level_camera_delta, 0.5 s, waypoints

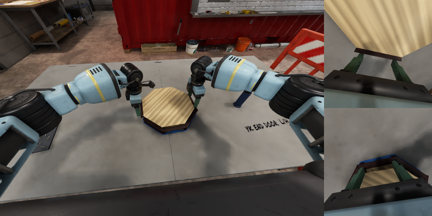R 178 457 435, 4 100 0, 19 0 -98, 79. L -131 459 376, -4 100 -2, 19 -1 -98, 80. Base. Head -5 51. Camera 522, 0 78 63, 100 0 0

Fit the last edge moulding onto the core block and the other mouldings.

R488503497500500504499 L513502501501500495499 B500500500
